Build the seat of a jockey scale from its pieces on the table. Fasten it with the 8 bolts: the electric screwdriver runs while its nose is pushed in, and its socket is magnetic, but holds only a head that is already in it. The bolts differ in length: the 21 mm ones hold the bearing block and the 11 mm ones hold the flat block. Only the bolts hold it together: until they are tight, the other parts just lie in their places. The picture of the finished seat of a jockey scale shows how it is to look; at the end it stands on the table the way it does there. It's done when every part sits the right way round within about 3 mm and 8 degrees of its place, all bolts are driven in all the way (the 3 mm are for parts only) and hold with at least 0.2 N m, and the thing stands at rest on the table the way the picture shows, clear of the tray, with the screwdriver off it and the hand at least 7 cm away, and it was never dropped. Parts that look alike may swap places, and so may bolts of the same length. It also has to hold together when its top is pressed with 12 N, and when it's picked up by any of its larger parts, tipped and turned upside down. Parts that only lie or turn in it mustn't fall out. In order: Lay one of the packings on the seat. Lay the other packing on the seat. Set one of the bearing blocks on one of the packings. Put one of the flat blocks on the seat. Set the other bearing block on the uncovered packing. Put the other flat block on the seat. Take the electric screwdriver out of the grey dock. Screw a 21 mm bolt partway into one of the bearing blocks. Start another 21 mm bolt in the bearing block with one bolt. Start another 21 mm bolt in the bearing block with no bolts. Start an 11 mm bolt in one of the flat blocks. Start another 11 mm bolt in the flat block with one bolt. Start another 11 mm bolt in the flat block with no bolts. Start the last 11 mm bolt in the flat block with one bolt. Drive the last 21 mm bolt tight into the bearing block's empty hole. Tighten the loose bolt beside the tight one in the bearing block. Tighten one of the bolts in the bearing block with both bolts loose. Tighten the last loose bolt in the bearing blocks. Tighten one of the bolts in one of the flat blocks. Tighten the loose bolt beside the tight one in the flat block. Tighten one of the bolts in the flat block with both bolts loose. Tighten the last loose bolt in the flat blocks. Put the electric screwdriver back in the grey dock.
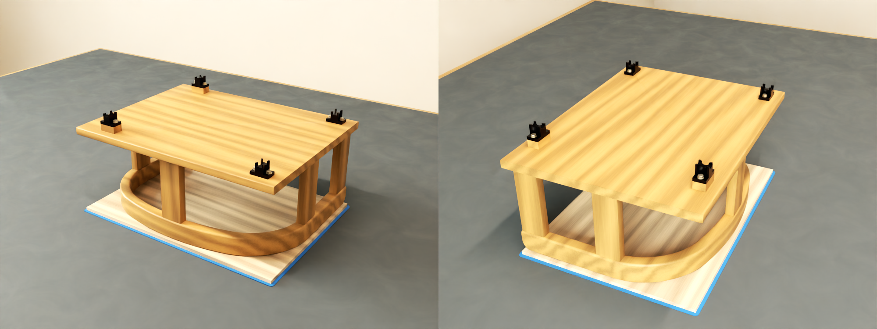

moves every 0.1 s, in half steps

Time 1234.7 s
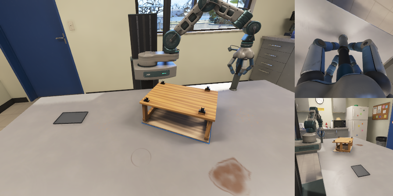C530 R645576461503600499596497471051t500463656i534500657m500534657r466500657e581478479

Rt500491501i511500500r489500500
Rt500501501i501500500r499500500
hold
Ri498500501
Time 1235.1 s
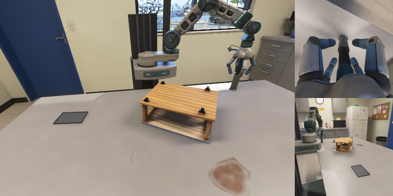C530 R645576461503600499596497471070t500455657i545500657m500545657r455500657e581478479

hold
R500496500
R500490500
R499476498
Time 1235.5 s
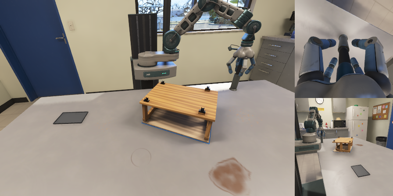C530 R645575461503600499596497471070t500456657i544500658m500545657r456500657e581478479

R499460498
R498442499
R498430501
R498424501
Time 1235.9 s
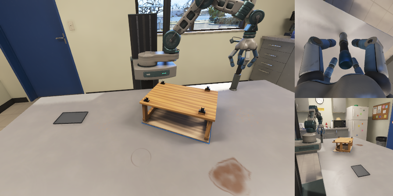C530 R645561461503600499596496471070t500456657i544500658m500545657r456500657e577474480

R500424500
R500424500
R500422500
R500424500
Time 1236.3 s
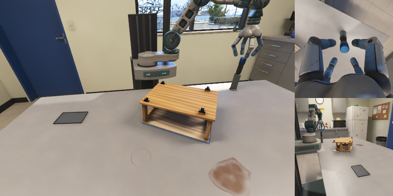C530 R645544461503600499596496471070t500456657i544500658m500545657r456500657e573471480

R500430500
R501450498
R501474498
R502490499
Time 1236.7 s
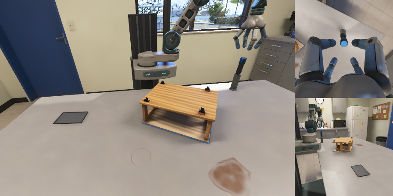C530 R645535461503600499596497471070t500456657i544500658m500545657r456500657e573471479

hold
hold
hold
hold
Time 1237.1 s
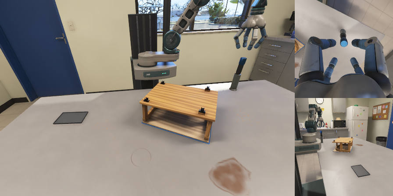C530 R645535461503600499596497471070t500456657i544500658m500545657r456500657e573471479

hold
hold
hold
hold
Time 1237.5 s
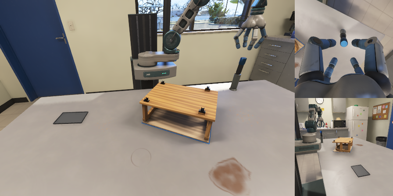C530 R645535461503600499596497471070t500456657i544500658m500545657r456500657e573471479

done
